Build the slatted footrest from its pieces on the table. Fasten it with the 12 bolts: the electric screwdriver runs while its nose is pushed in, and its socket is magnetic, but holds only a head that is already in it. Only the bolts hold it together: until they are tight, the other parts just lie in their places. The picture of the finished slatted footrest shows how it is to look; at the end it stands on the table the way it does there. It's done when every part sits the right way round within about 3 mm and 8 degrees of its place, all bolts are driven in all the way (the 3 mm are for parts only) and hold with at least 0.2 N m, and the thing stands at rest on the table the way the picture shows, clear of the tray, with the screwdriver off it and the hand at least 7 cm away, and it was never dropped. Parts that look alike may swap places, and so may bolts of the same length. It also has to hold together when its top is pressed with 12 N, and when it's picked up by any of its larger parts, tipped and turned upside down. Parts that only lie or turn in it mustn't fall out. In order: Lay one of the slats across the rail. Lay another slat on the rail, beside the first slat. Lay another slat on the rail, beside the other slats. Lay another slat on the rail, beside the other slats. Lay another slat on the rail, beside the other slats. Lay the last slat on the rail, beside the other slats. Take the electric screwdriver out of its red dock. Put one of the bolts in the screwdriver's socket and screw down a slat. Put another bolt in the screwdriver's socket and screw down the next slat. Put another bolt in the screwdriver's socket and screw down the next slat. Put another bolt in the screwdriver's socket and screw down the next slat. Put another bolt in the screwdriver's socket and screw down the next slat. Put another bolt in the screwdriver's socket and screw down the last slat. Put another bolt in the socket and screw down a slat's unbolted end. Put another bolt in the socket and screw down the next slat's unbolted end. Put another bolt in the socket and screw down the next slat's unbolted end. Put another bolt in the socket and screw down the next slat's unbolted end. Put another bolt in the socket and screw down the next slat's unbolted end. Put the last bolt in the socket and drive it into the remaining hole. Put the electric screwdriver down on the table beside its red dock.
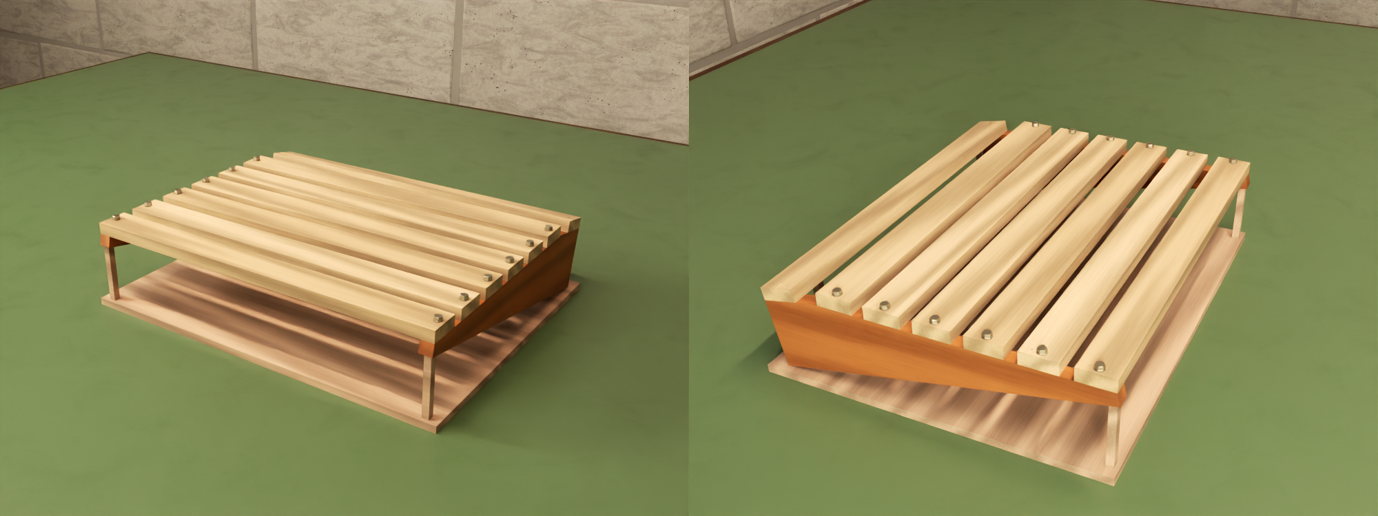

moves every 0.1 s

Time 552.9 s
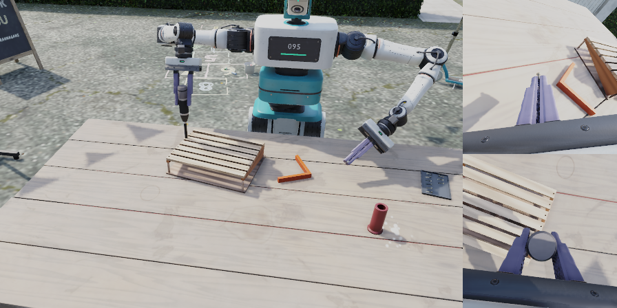C534 R456664570497594465401502513036e431625660 L606701529422546458438443553002e702633609

L457494509483519505500
L452493510481521506500
L449494512480522506500
L449495514479523506500
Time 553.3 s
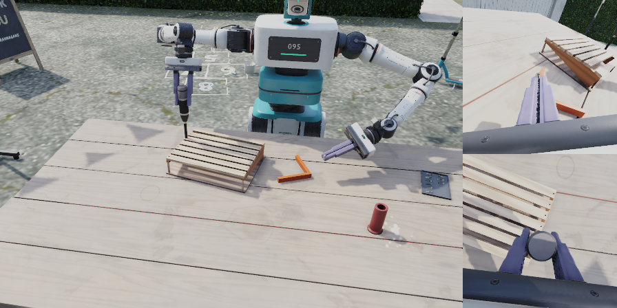C534 R456664570497594465401502513036e431625660 L585698534408529475464458583002e696646601

L449495515479524506500
L449496515480524506500
L451497514481522505500
L455497513482520505500
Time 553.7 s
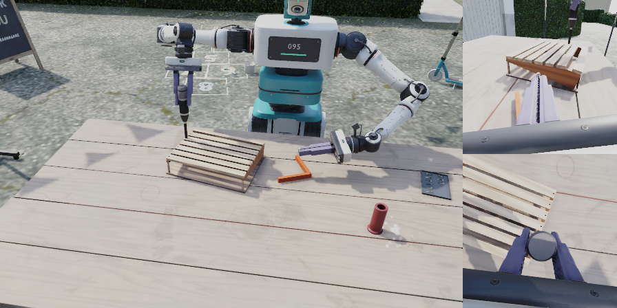C534 R456664570497594465401502513036e431625660 L566696539402517499495481598002e683661590

L463498512485517504500
L474499508490512503500
L485500504494507501500
L493500502
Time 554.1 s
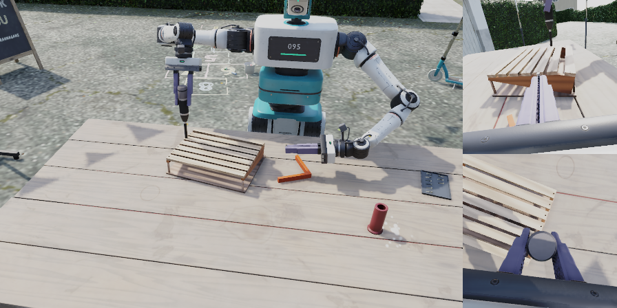C534 R456664570497594465401502513036e431625660 L554696543402514516516499599002e673667582

L498500500
hold
hold
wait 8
R501503499501497501500
